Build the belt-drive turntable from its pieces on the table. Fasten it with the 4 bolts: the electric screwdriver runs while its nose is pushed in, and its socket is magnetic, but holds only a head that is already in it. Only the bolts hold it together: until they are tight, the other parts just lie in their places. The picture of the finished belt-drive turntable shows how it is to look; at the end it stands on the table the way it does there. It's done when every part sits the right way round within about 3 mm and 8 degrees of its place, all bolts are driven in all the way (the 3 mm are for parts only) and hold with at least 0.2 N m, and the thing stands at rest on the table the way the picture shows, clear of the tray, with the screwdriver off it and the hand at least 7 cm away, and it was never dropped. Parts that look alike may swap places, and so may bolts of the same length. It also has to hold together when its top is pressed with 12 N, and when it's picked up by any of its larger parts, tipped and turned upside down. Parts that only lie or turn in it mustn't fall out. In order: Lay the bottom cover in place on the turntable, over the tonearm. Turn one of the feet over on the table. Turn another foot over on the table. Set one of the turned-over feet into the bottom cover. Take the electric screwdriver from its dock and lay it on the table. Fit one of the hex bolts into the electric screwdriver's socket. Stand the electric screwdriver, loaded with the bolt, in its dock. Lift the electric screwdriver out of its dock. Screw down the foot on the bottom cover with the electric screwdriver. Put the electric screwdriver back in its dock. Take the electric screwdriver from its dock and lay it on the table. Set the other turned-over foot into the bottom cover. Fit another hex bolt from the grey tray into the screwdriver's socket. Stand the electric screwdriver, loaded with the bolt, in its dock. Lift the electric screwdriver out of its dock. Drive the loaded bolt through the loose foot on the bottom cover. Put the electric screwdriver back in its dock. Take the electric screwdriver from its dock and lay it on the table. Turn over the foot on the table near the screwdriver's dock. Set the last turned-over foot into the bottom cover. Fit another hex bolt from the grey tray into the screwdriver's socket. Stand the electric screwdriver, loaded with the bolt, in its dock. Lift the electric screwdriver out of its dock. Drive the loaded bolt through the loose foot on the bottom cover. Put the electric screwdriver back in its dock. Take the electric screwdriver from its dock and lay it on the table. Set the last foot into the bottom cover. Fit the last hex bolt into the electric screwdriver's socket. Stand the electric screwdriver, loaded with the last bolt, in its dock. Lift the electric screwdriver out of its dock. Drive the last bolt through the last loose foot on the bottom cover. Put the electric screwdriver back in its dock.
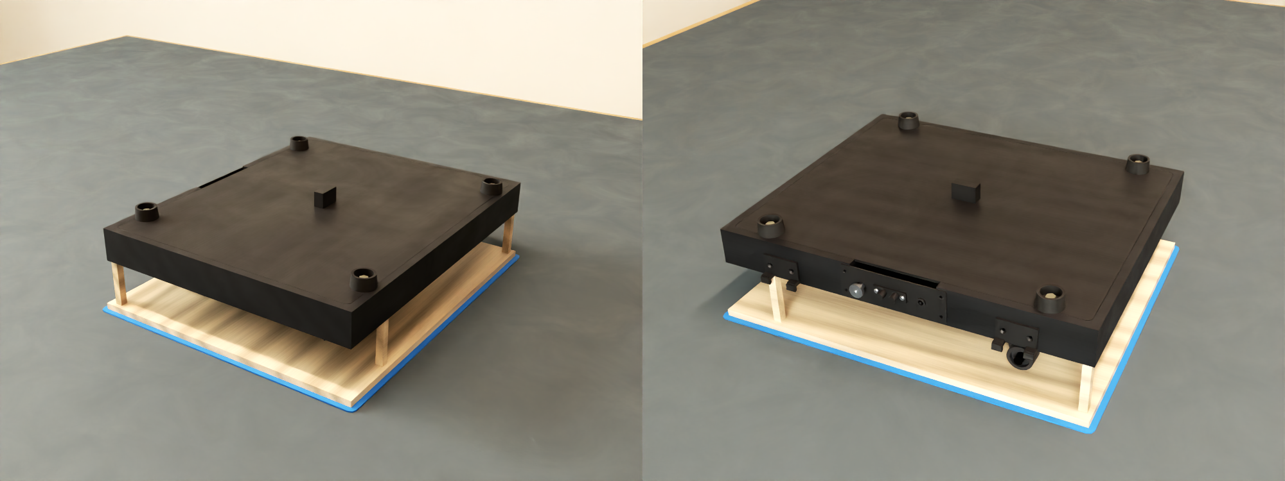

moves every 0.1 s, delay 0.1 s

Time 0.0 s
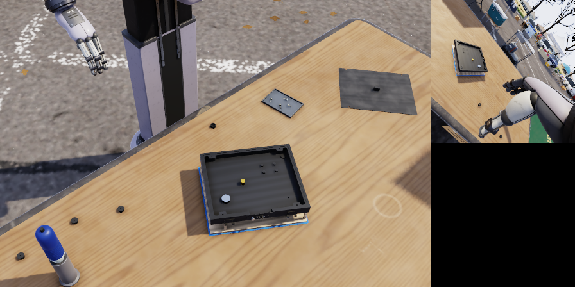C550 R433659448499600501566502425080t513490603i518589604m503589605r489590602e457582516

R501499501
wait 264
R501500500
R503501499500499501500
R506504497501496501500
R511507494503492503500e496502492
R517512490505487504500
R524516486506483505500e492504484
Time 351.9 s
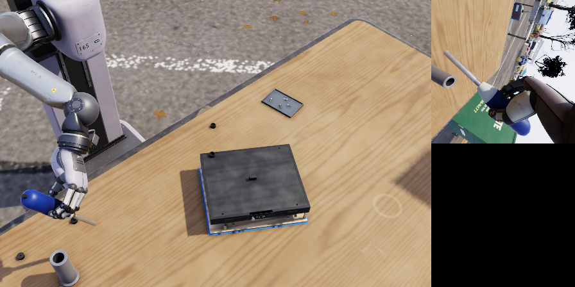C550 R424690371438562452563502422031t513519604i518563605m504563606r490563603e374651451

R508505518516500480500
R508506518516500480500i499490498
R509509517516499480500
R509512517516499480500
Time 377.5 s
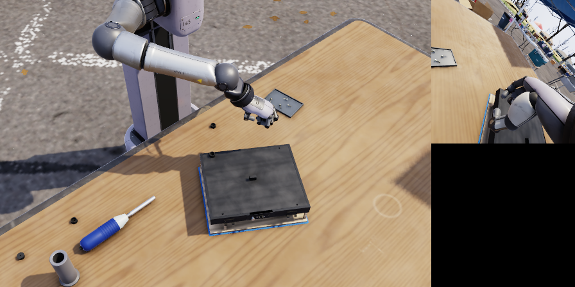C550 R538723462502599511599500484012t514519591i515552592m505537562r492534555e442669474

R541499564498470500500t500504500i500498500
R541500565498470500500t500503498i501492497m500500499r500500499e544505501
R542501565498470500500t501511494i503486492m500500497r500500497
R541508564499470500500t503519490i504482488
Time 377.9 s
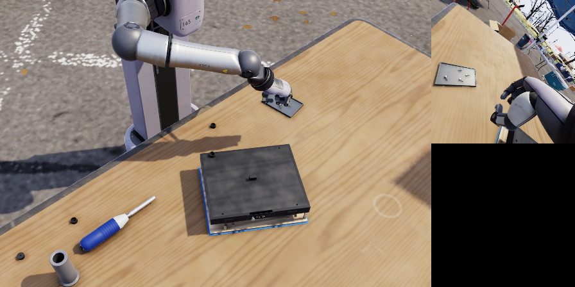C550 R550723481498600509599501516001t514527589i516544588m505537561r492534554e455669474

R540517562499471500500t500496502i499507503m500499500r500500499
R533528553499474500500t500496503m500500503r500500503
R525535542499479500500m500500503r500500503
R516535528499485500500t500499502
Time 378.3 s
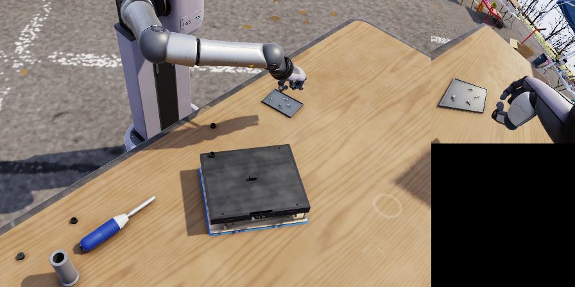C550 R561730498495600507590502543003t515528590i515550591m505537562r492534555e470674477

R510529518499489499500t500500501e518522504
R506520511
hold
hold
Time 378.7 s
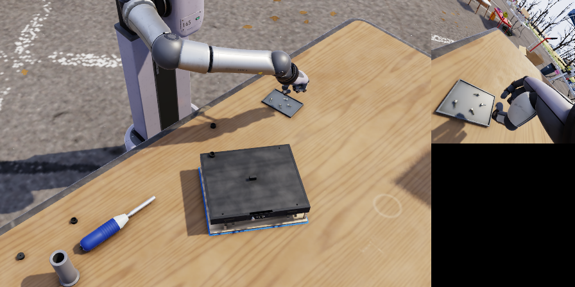C550 R564737502495600506586501551004t515528591i515551591m505537562r492534556e474680478

hold
hold
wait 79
R500497501
R499492500
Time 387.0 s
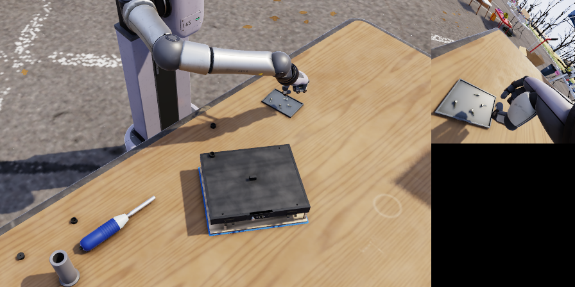C550 R564738502495600506586501552004t515528591i515551591m505537562r492534556e475680478

R500484500
R500476500
R501472501
R500474500
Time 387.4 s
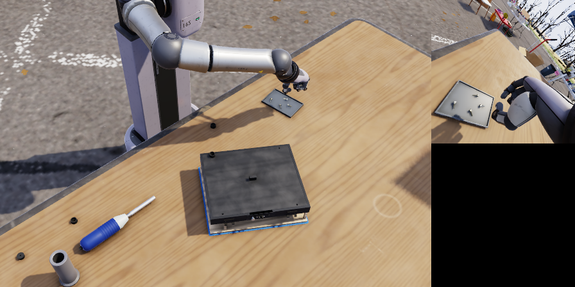C550 R564733502495600506586501552004t515528591i515551591m505537562r492534556e474677478

R500480500
R500487501
R500493501
hold
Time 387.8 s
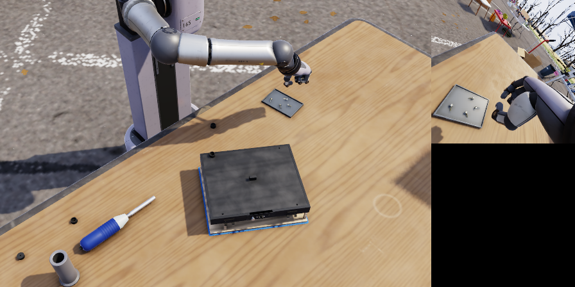C550 R564727502495600506586501551004t515528591i515551591m505537562r492534556e474675479

hold
hold
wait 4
B501501500
B506507500
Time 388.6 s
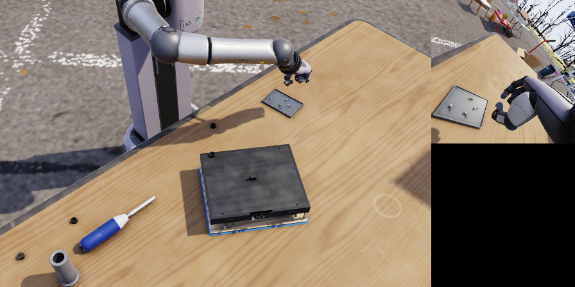C550 R564727502495600506586501552004t515528591i515551591m505537562r492534556e474674479

B516518500
B525530500
B529534500
B526531500
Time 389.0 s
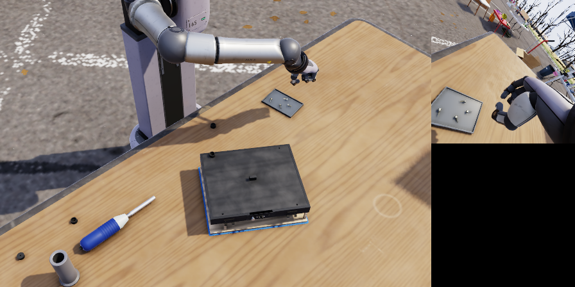C550 R575727502495600506586501552004t515528591i515551591m505537562r492534556e487674479

B518520500
hold
hold
hold
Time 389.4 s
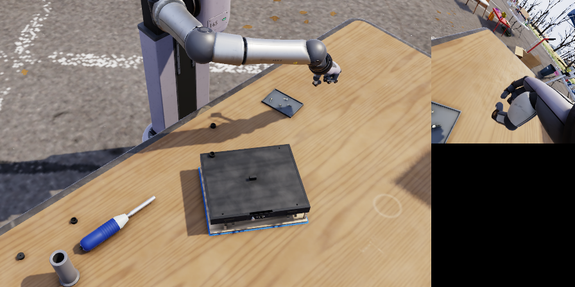C550 R585727502495600506586502552004t515528591i515551591m505537562r492534556e494674479

hold
hold
hold
hold
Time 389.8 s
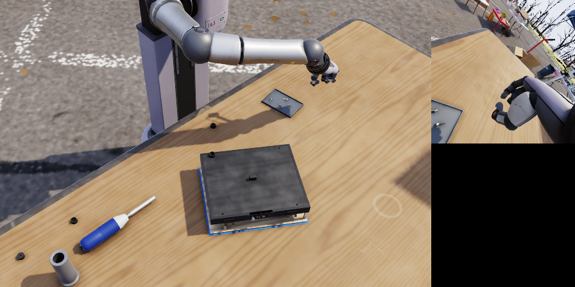C550 R584727502495600506586501552004t515528591i515551591m505537562r492534556e494674479

hold
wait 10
R499500501500499500500
R498502501500497501500
R495506501501494502500
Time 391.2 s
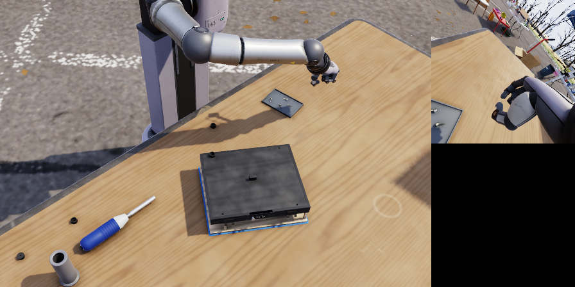C550 R584727502495600506585501552004t515528591i515551591m505537562r492534556e494675479

R493510501502490503500
R490514502502486504500
R488517502503482505500
R486520502503480506500
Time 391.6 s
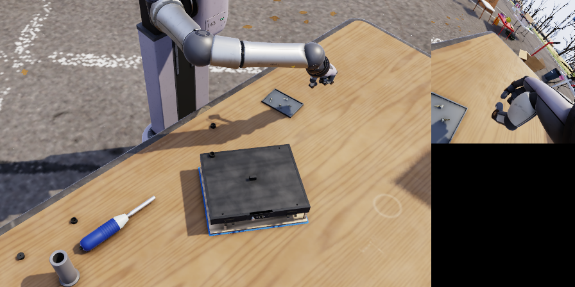C550 R582730502492599506580503560004t515528591i515551591m505537562r492534556e495678479

R485521503504478507500
R484522503504477507500
R484523503504476507500
R484523503504477507500
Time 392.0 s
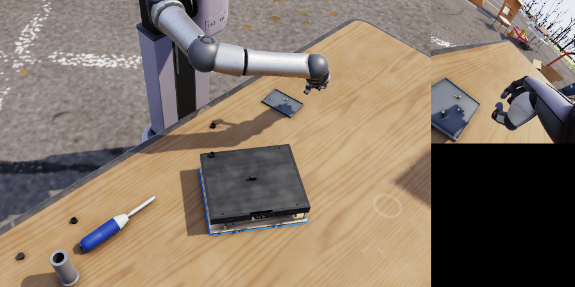C550 R577737502483598507564505577004t515528591i515551591m505537562r492534556e498684480

R484523503503477507500
R485521502503479507500
R487518502502481506500
R489514501502484505500
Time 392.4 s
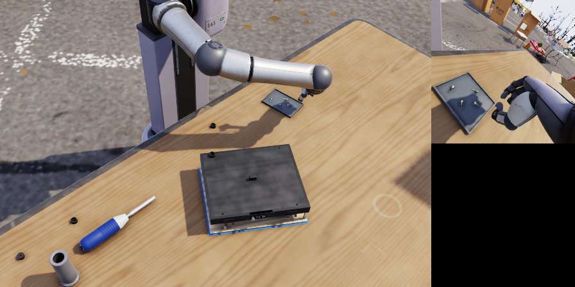C550 R572743503474596506543506590004t515528591i515551591m505537562r492534556e503689482

R492510501502488503500
R495507501501492502500
hold
hold
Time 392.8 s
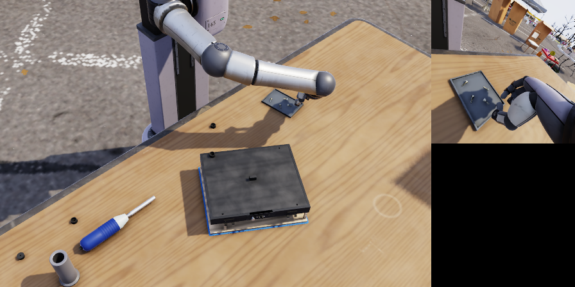C550 R569747503470595504531505595004t515528591i515551591m505537562r492534556e506691484

hold
hold
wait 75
R497501502500501500500
R494505502500502500500e492505495
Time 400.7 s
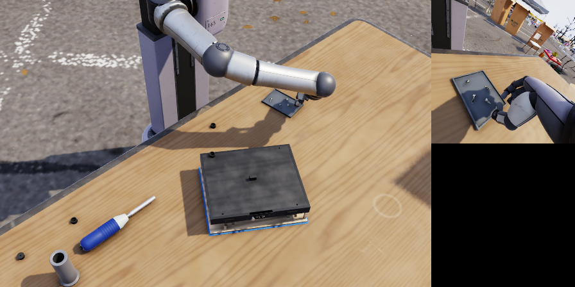C550 R569747503470595504531506595004t515528591i515551591m505537562r492534556e506691484

R490509504500504501500
R488513505500505501500
R489514504500505501500
R492514503
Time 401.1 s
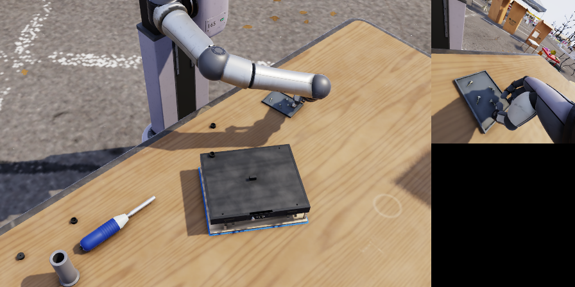C550 R566751504469595505535506594004t515528591i515551591m505537562r492534556e502692482

R496512502
R498510501500501500500
R499507501
hold
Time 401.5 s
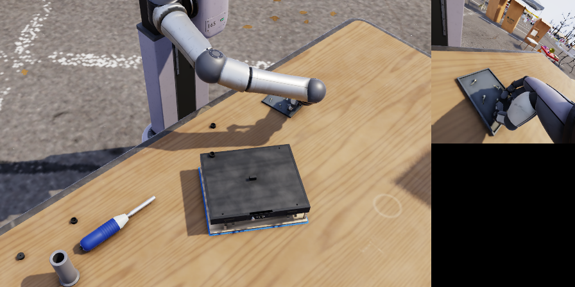C550 R565754504469595506536506593004t515528591i515551591m505537562r492534556e501694481

hold
R500500501
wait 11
R500500501
hold
hold
hold
hold
hold
Ri499500501
hold
